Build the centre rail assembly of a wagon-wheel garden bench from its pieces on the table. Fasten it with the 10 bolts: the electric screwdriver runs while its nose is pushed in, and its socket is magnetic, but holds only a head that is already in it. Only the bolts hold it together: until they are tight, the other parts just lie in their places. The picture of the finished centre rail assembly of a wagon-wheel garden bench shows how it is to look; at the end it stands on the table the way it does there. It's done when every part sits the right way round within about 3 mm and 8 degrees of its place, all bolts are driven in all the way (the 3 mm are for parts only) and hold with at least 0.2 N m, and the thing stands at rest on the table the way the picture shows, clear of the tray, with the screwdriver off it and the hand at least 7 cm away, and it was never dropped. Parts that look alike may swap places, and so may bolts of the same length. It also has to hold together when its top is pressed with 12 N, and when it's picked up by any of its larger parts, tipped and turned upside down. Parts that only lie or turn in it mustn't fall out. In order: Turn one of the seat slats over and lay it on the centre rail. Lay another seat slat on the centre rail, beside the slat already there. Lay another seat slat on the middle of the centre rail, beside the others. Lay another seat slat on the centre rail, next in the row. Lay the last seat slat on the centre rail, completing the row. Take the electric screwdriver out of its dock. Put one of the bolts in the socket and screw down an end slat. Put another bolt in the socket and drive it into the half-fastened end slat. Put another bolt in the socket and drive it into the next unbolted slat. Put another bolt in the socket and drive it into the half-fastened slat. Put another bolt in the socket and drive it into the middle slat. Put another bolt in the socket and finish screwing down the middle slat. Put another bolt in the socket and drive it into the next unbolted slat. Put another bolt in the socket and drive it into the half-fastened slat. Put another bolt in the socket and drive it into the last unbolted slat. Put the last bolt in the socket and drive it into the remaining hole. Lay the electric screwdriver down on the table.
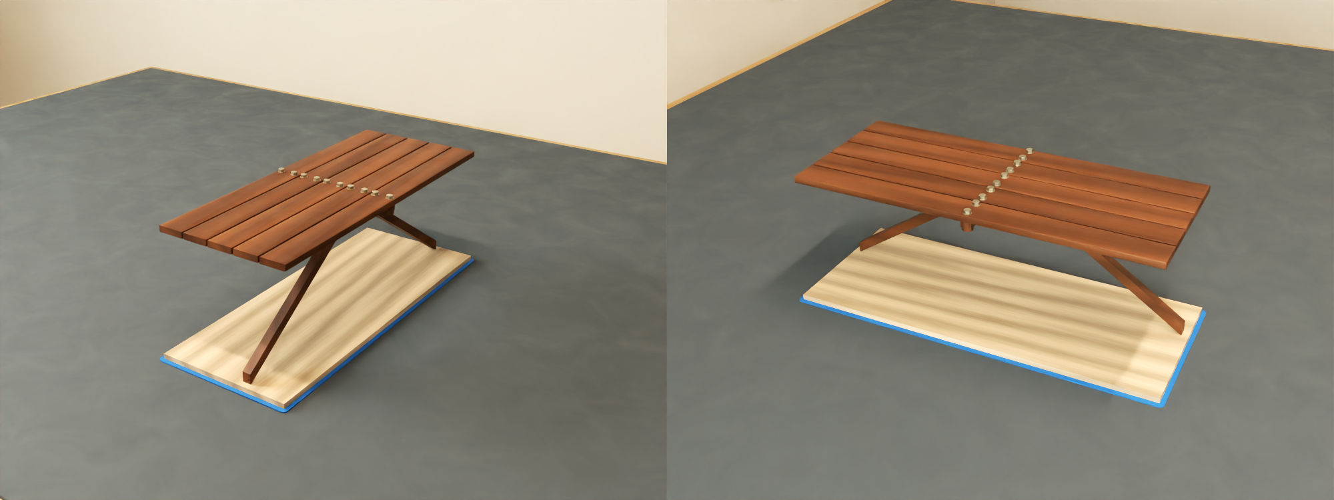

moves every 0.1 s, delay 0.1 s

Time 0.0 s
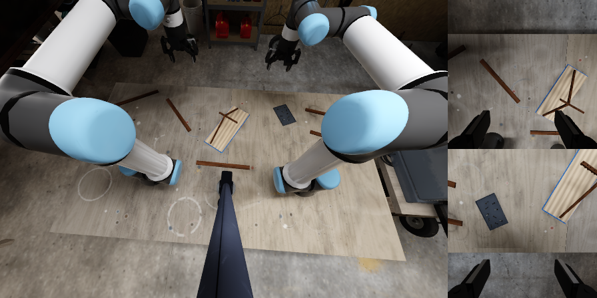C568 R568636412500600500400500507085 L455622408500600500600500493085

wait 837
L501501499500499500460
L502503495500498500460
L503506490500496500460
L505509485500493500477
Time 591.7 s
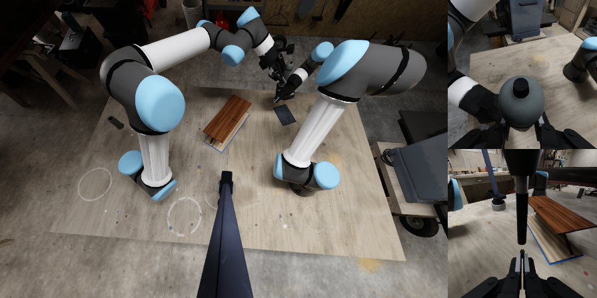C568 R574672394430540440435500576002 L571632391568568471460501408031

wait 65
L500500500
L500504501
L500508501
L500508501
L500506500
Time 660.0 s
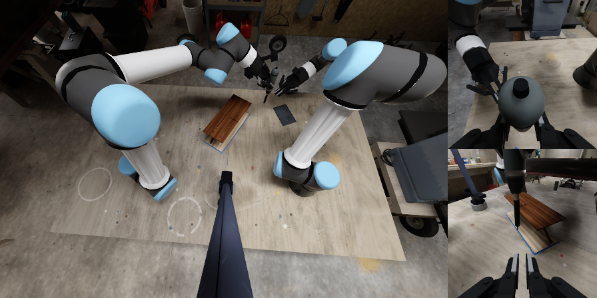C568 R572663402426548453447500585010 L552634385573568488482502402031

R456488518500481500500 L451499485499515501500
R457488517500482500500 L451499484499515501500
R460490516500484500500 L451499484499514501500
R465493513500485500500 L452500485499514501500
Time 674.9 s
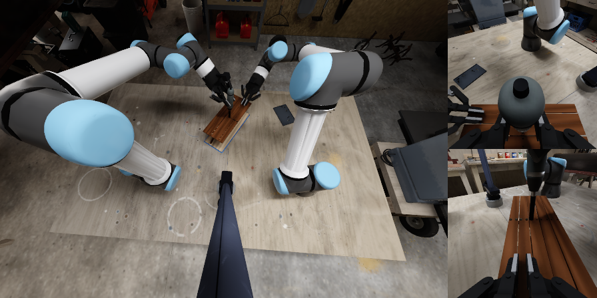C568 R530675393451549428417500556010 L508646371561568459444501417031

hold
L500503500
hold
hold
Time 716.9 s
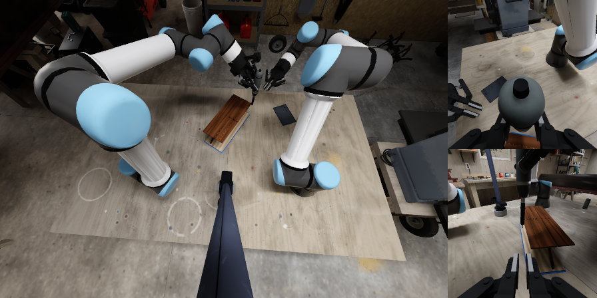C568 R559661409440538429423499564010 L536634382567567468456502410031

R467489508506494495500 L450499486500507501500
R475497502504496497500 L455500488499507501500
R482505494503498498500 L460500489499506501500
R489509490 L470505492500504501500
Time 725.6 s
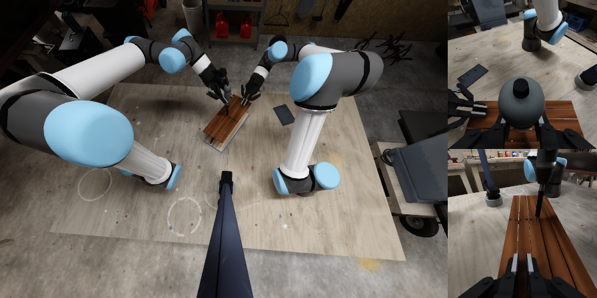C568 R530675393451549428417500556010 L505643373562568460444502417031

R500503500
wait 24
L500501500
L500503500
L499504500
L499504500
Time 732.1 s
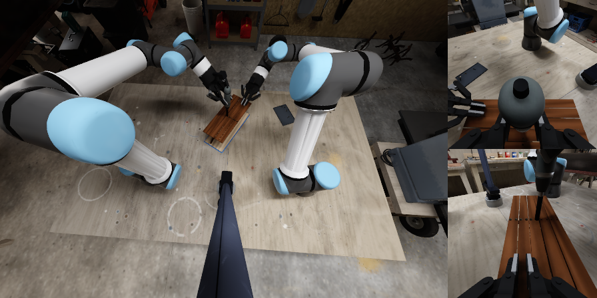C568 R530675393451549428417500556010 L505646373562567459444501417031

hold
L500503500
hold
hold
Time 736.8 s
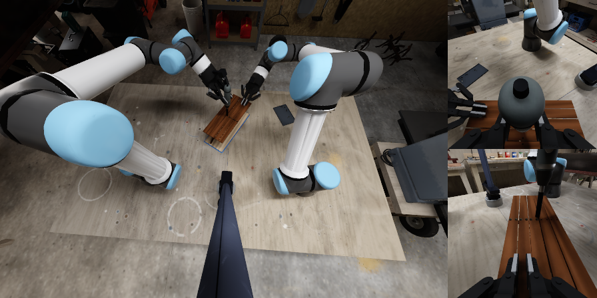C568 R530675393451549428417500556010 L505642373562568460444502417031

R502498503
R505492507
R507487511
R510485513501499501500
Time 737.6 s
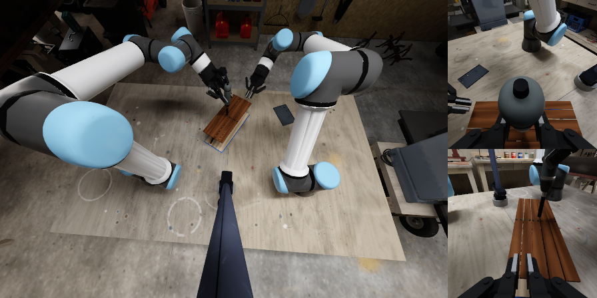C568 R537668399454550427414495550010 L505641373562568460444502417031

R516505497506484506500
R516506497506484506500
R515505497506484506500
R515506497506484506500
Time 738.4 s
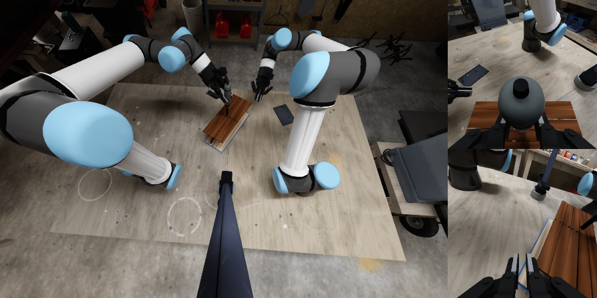C568 R551672397481559422404471501010 L505641373562568460444502417031

R515506498507484506500
R516506498507484506500
R516506497506484506500
R515506497506485506500
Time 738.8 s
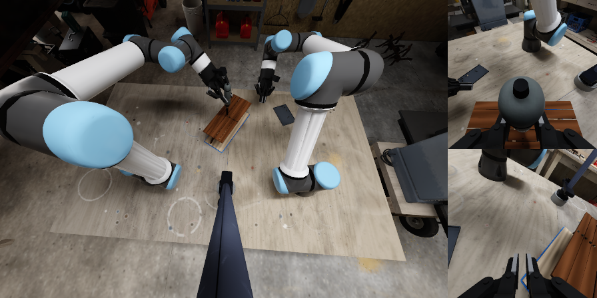C568 R558675396493565424411462476010 L505641373562568460444502417031

R515506498507485506500
R516506498507484506500
R515505498507484506500
R515505498507485506500
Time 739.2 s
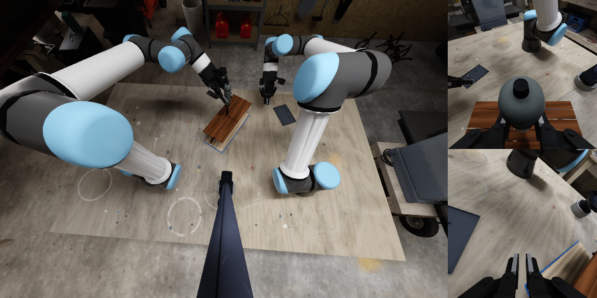C568 R565678395503572431423457453010 L505641373562568460444502417031

R516505497507485506500
R516506497507484506500
R515506498507484506500
R515506498507485506500
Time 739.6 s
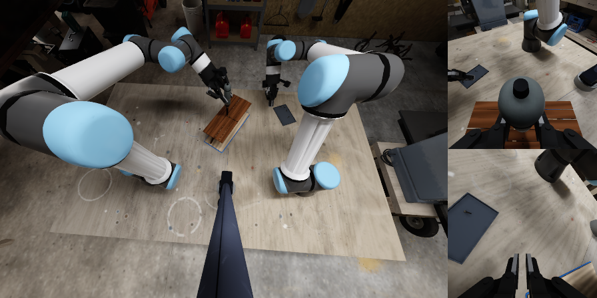C568 R572680394511579440441456432010 L505641373562568460444502417031

R515506498507485506500
R515505498507485506500
R515505498507484506500
R515505498507484506500
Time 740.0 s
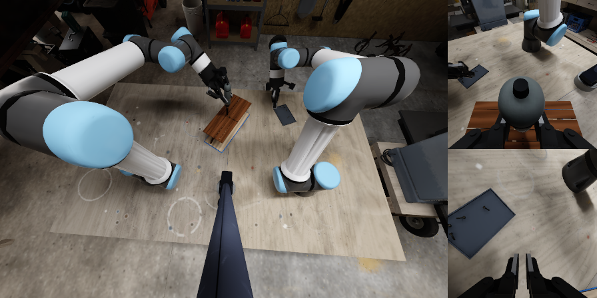C568 R578682393515585449459458419010 L505641373562568460444502417031

R515506498507485506500
R515506498507485506500
R515505498507484506500
R515505498507484506500
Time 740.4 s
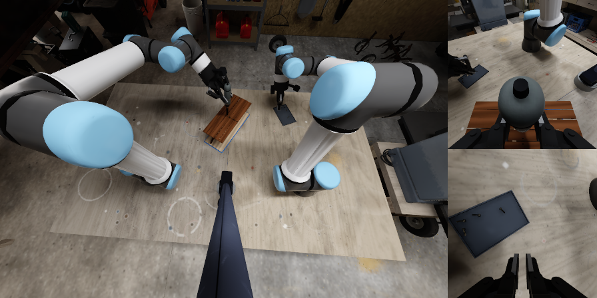C568 R585685392517592463486465407010 L505641373562568460444502417031

R515506498507485506500
R515506498507485506500
R514505498507485506500
R514505498507485506500
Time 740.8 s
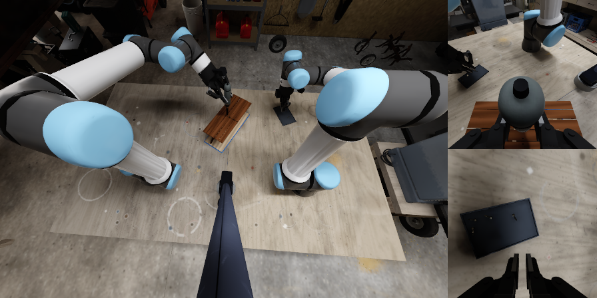C568 R592688391515596476511475404010 L505641373562568460444502417031

R514506498506485506500
R515506498506485506500
R515506498507484507500
R514505498507484507500
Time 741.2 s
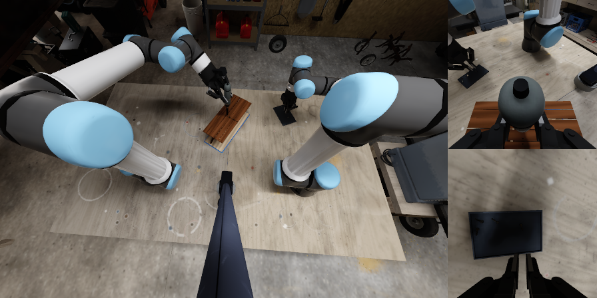C568 R597690390510599487532484407010 L505641373562568460444502417031

R514505498506485506500
R513506498506487505500
R512509498506488505500
R509512499504491504500
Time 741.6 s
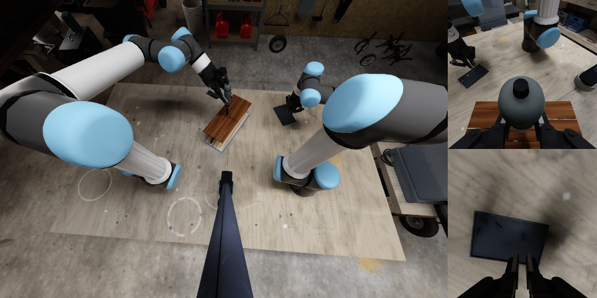C568 R604693389502600498555498416010 L505641373562568460444502417031

R505518499502495502500
R501519500
R500516500
R500509500
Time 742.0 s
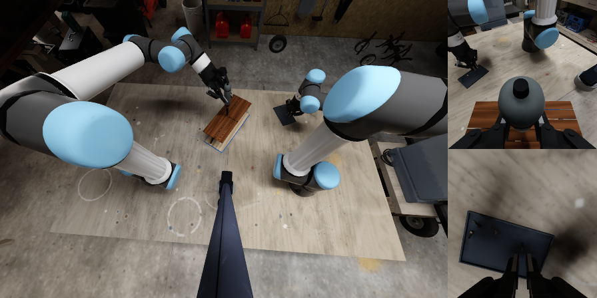C568 R605700389500600500558500419010 L505641373562568460444502417031

R500505500
hold
hold
hold
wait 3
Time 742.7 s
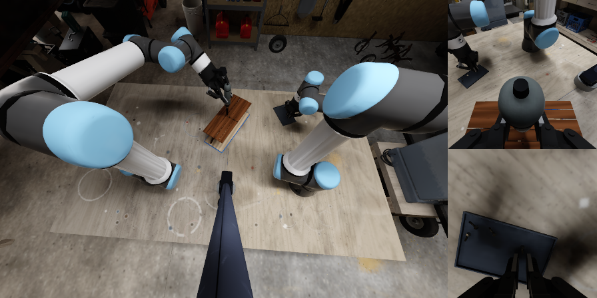C568 R605702389500600500558500419010 L505641373562568460444502417031

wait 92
R500501500
R500503499500499500500
R500504499
R500504500500499500500
R500505500500499500500
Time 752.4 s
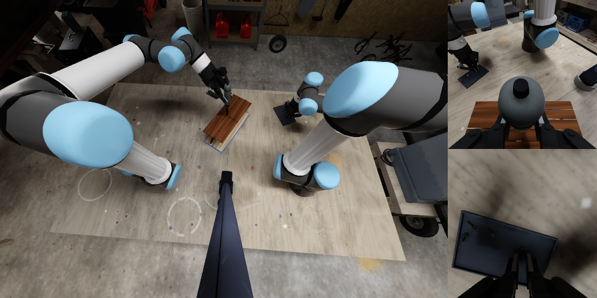C568 R605703389500600500559500419010 L505641373562568460444502417031

R500506500
R500506500
R500504500
R500502500
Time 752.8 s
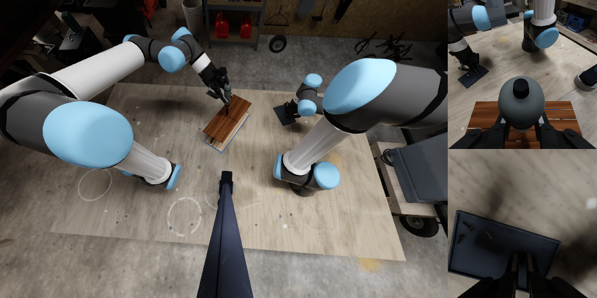C568 R605706389500600500560500420010 L505641373562568460444502417031

R500501500501500500490
hold
hold
hold
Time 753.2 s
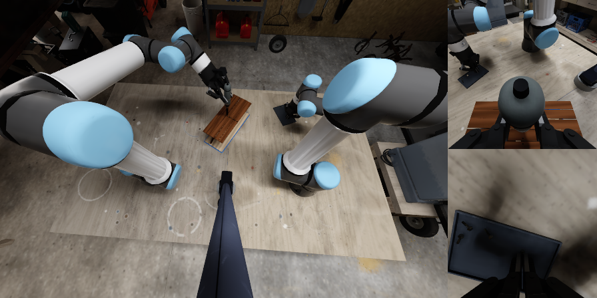C568 R605706389500600501560501420002 L505641373562568460444502417031

hold
hold
hold
hold
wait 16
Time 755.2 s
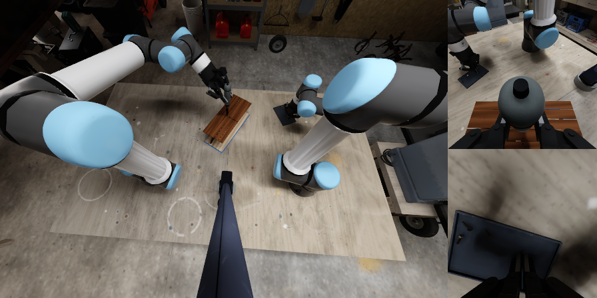C568 R605706389500600501560501420002 L505641373562568460444502417031

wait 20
R500498500 L500496500
R500493499 L500492499
R500487499 L506490501501499500500
R500481500 L515492504501496500500
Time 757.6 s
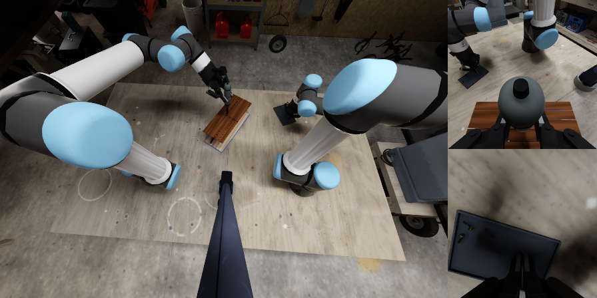C568 R605704389500600501560501420002 L505640372562568460444502417031

R500474501 L524493507500494500500
R500469501 L530492508500491499500
R499466501497505502500 L536492510500489499500
R496464501494514505500 L543491512500488499500
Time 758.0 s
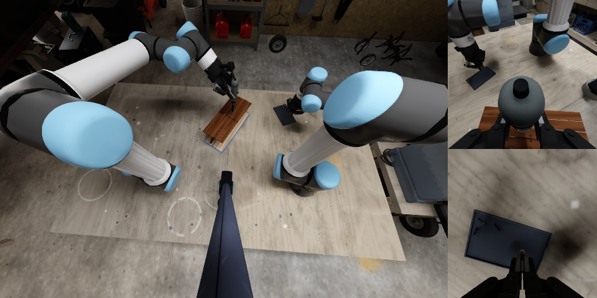C568 R605692389500600501559501419002 L516636375565568467453502412031

R494472501490522507500 L547490513500487499500
R493485502486527508500 L547490514500486499500
R492494502484531509500 L547490514500485499500
R491496502483531508500 L547489514501486499500
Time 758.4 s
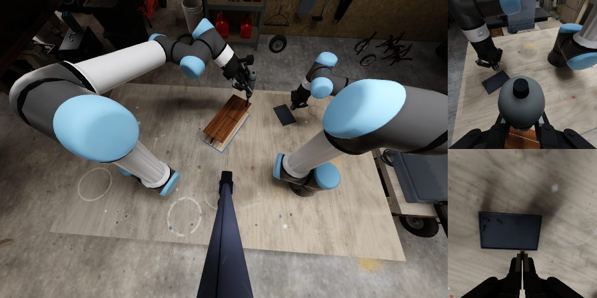C568 R602682390488599488529492405002 L537633381570569479470500405031

R491496502482531507500 L547488513501486499500
R492497502481531506500 L547490512500486499500
R493497502480531505500 L543492512501487498500
R492497503479530504500 L538495512501489498500
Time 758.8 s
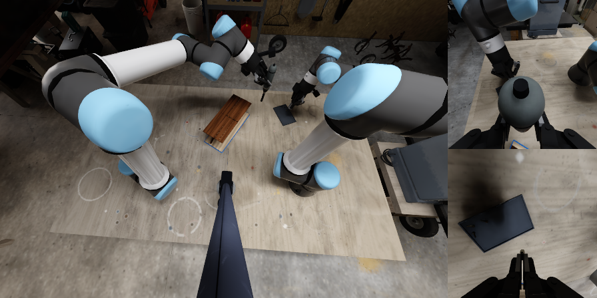C568 R599680390473593475491471405002 L554629386572569491487500401031

R492496503478529503500 L530501510501493499500
R493497502477528502500 L523508508500496499500
R493497502477528501500 L516510506
R492496502476527501500 L511508505
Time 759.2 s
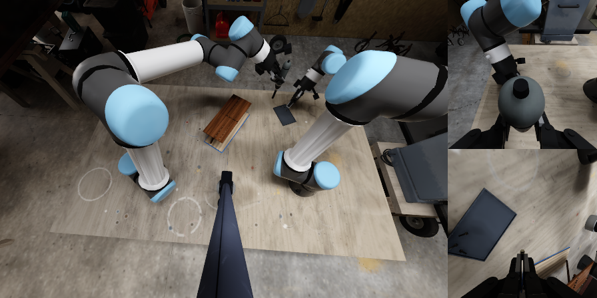C568 R595678391453580462452441436002 L569630390573568499498501400031

R492495503475526500500 L506504503
R493497503473525500500
R493497502473524499500 L500499500
R493497502473523499500
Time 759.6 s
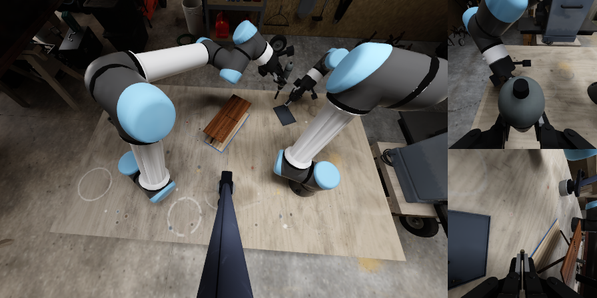C568 R593676393440566456436427477002 L571632391574568499498501400031

R493496503472522498500
R493496503471521498500
R493496503471520498500
R493496503470519498500
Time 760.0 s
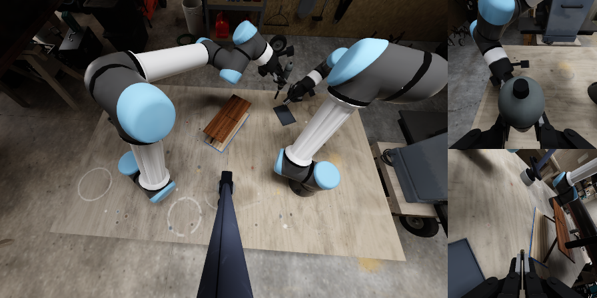C568 R589675394427550454434431530002 L571632391574568500499501400031

R493497503469518498500
R493497503469517498500
R494496502470516498500
R494496502470515498500
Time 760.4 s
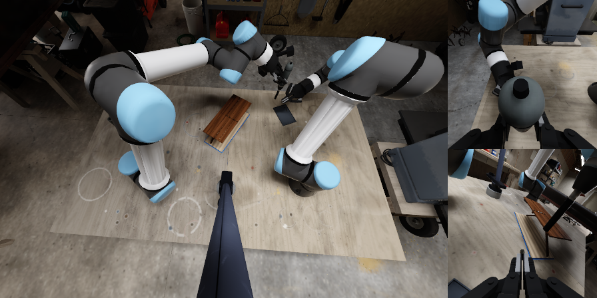C568 R586673395415530458448462577002 L571632391574568500499501400031

R491496501472513498500
R487498499476510499500
R484500496484507500500
R482502493493503500500
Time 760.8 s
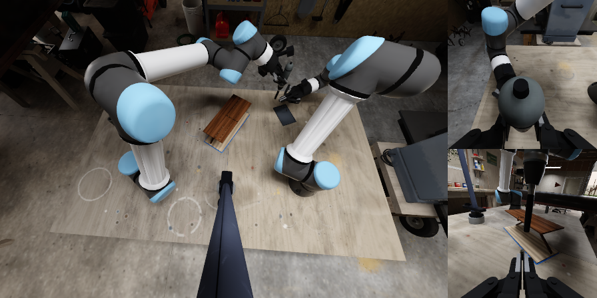C568 R581672395408517464463497593002 L571632391574568499498501400031

R483502493
R487502495
R493502498
R497501499
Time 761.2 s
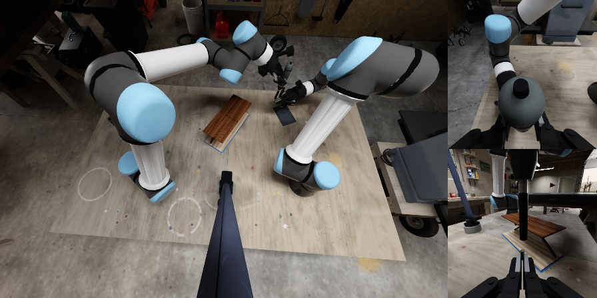C568 R575673393408515465464500593002 L571632391574568499498501400031

hold
hold
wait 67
L500500500
L500504500
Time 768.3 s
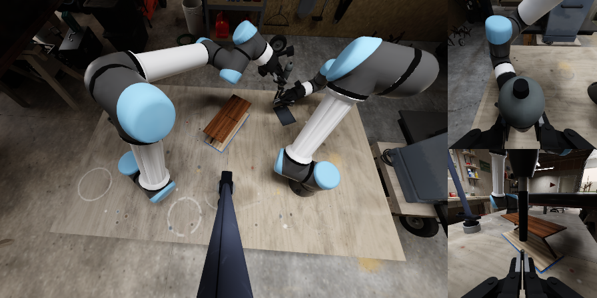C568 R575673393408516465464500593002 L571632391574568499498501400031

L501508499
L501509499
R500499500 L501507500
L500505500
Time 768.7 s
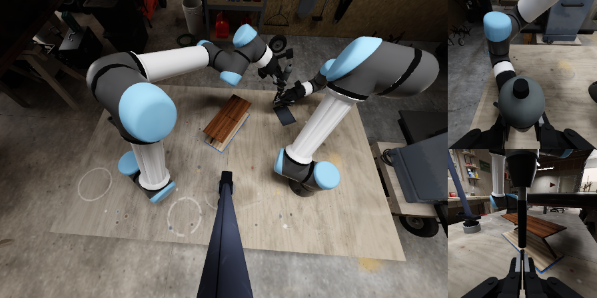C568 R575673393408516465464500593002 L572635391574568500499501400031

L500503500
L500502500
R500500500500501500500 L500503500
R500499499500506500500
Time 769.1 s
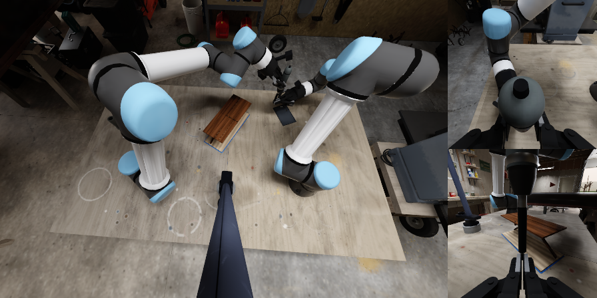C568 R575673393408516465465500594002 L572636391574567500498501400031

R500499499500510501500
R500499500500505500500
R500499500500498500500 L500500500
R500499500500496500500
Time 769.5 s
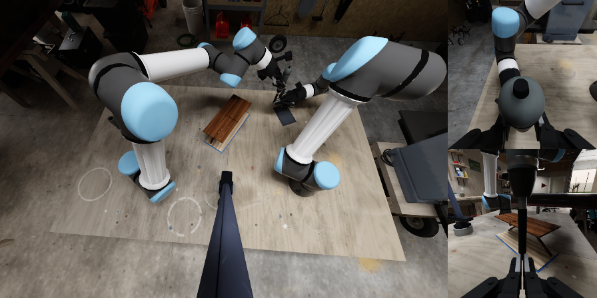C568 R575673392405516473473500596002 L572637391574568499498501400031

hold
hold
hold
hold
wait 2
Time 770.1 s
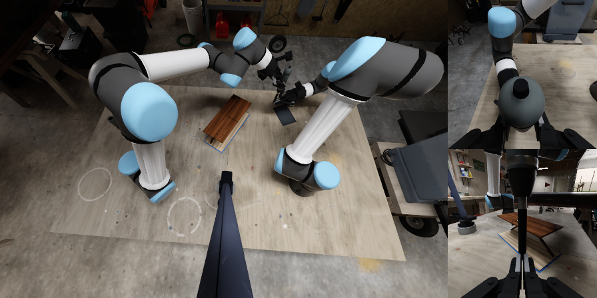C568 R575673392406516470469500595002 L572636391574568499498501400031

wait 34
R500500500500500500514
R500500500500500500504
hold
hold
hold
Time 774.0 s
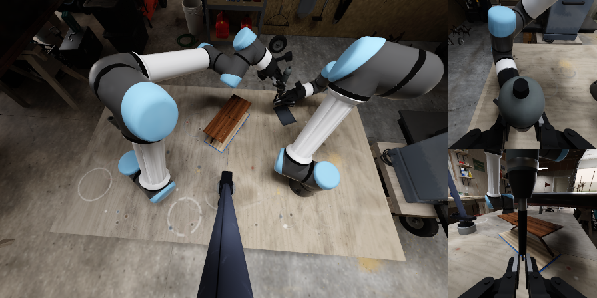C568 R575673392406516470469500595011 L572637391574568499498501400031

R503499501 L500496500
R506499502 L500492500
R512498504 L494491499500502500500
R516497506 L487493497500504500500
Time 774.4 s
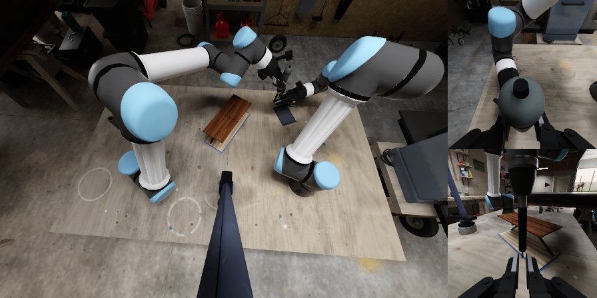C568 R576673393406516470469500595010 L572635391574567499498501400031

R512494510501497499500 L479496495500505500500
R502491514502493497500 L473497494500506500500
R486489516504489495500 L466499492500508500500
R471488518505486494500 L460500491500510501500
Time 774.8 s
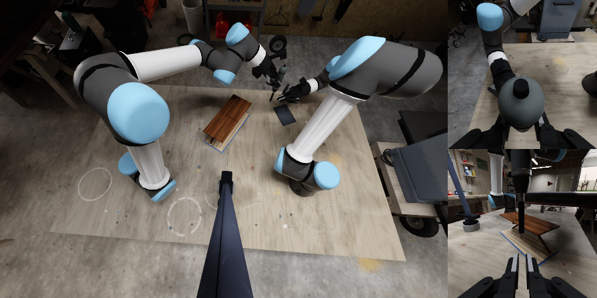C568 R580670398409520464463499593010 L562633389574567494490502400031

R462487518505484493500 L456499490500512501500
R459486519505483493500 L454499489499512501500
R459486519505483493500 L453499489499512501500
R459486519506484493500 L453500489499513501500
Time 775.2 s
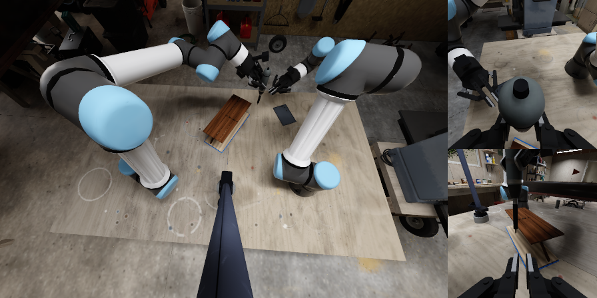C568 R564664406423532445441497581010 L543634384572567482475502403031

R459486519506484493500 L451499489499513501500
R462487518505485494500 L452499489499512501500
R464490515504486495500 L454499489500512501500
R469493511504488495500 L457499490500512501500
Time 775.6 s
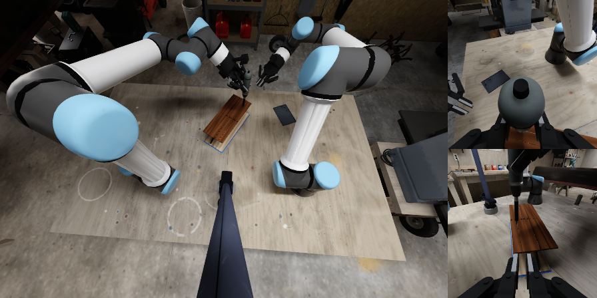C568 R547658414442545432423498564010 L522634380568568470458502409031

R475500503503492497500 L460500491499511501500
R483506494501497499500 L465502492499510501500
R490509491 L475506494499507501500
R494507492500500500500 L487512497499504501500
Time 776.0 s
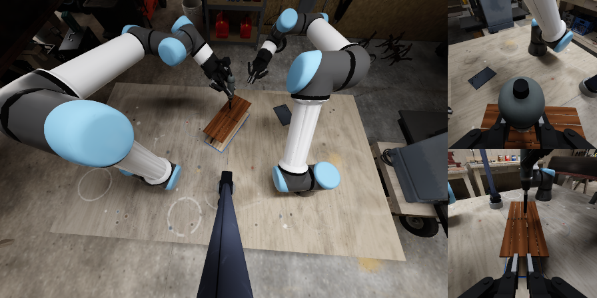C568 R537658414451549428417500556010 L506634376563568461446502416031

R497504495 L495514499
L498511500
L499506500
hold
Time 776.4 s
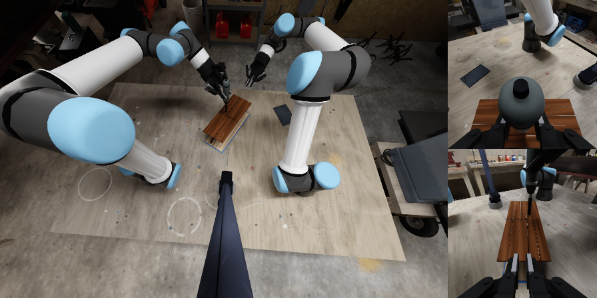C568 R536660413451549428417500556010 L503640376561568459444501417031

hold
hold
hold
hold
hold
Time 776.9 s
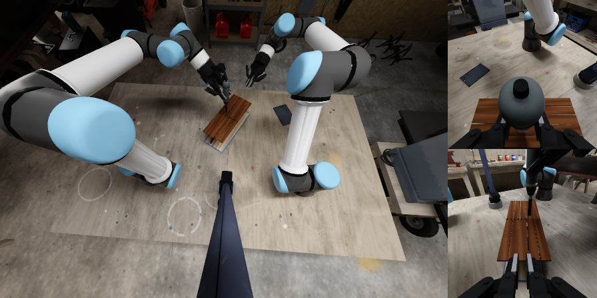C568 R536660413451550428417500556010 L503640376561568459444501417031

hold
hold
hold
hold
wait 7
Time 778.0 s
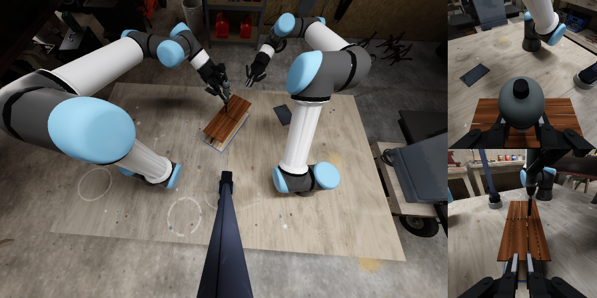C568 R536660413451550428417500556010 L503640376561568459444501417031

hold
hold
hold
hold
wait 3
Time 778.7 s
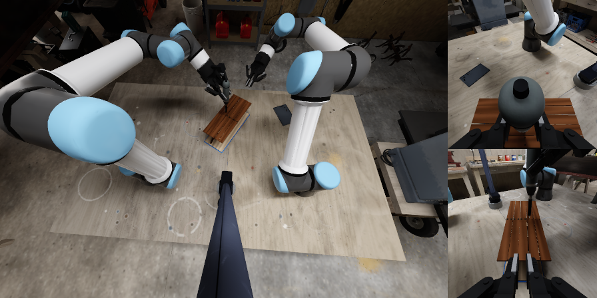C568 R536660413451550428417500556010 L503640376561568459444501417031

hold
hold
hold
hold
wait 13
